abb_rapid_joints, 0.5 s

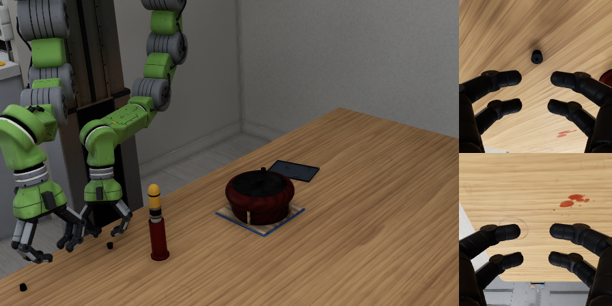R joints 37 18 60 33 49 -120 -84, 563 -516 229, 25 -2 -97, 0 100 -2, 30, tips 19 -23 131, 18 23 131, -18 23 131, -18 -23 131. L joints -64 3 38 54 23 -95 -42, 334 -268 50, 22 -21 -95, 70 71 0, 30, tips 18 23 131, 18 -23 131, -18 -23 131, -18 22 131. Torso joints 739. Base. Camera 1472 -934 883, -64 63 -43, 72 70 -4
T_ROB_R: MoveAbsJ [36.7,17.7,59.7,32.8,49.1,-120.0,-83.9], vmax, fine, tool0;
T_ROB_R: g_MoveTo 29.8;
T_ROB_R: Set_thumb [18.7,-22.9,130.6];
T_ROB_R: Set_index [18.4,22.9,130.6];
T_ROB_R: Set_middle [-18.4,22.6,130.7];
T_ROB_R: Set_ring [-18.4,-22.6,131.0];
T_ROB_L: MoveAbsJ [-64.3,3.4,38.1,54.4,22.5,-94.7,-41.6], vmax, fine, tool0;
T_ROB_L: g_MoveTo 29.7;
T_ROB_L: Set_thumb [18.5,23.0,130.7];
T_ROB_L: Set_index [18.4,-22.7,130.8];
T_ROB_L: Set_middle [-18.4,-23.2,130.7];
T_ROB_L: Set_ring [-18.4,22.5,130.5];
Set_torso [739.0];
Set_base [0.0,0.0,0.0];

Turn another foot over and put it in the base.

T_ROB_R: Set_thumb [18.7,-23.1,130.6];
T_ROB_R: Set_index [18.4,22.1,130.4];
T_ROB_R: Set_middle [-18.4,22.3,130.5];
T_ROB_R: Set_ring [-18.4,-22.2,130.8];
T_ROB_L: MoveAbsJ [-64.0,5.2,34.6,52.2,20.5,-89.7,-43.4], vmax, fine, tool0;
T_ROB_L: g_MoveTo 21.9;
T_ROB_L: Set_thumb [18.5,19.4,129.7];
T_ROB_L: Set_index [18.4,-17.2,128.8];
T_ROB_L: Set_middle [-18.4,-18.2,128.7];
T_ROB_L: Set_ring [-18.4,18.0,128.5];
